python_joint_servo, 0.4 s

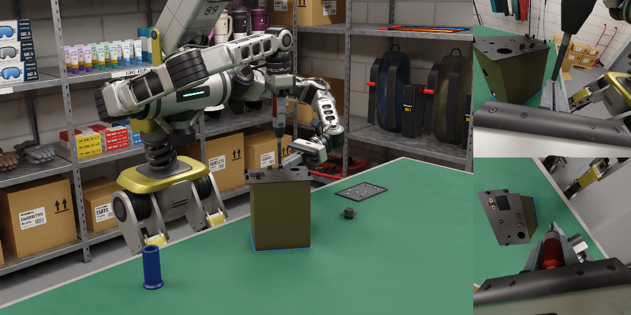R joints 111 -7 -83 82 -70 97 -150, 334 120 1063, 1 0 -100, -88 48 -1, 33. L joints 46 72 -70 113 -26 52 -99, 336 131 919, -8 -97 -24, -100 9 0, 2. Torso joints 367. Base. Camera 1397 -947 1420, -73 62 -30, 66 75 -4
right.servo_j([1.942, -0.125, -1.441, 1.426, -1.219, 1.696, -2.609])
right.gripper.move(0.033)
left.servo_j([0.803, 1.264, -1.216, 1.975, -0.459, 0.908, -1.723])
left.gripper.move(0.002)
torso.move(0.367)
base.move(0.000, 0.000, 0.000)

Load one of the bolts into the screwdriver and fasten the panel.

right.servo_j([1.944, -0.127, -1.441, 1.425, -1.219, 1.699, -2.608])
right.gripper.move(0.023)
left.servo_j([0.801, 1.267, -1.215, 1.977, -0.457, 0.908, -1.726])
left.gripper.move(0.017)
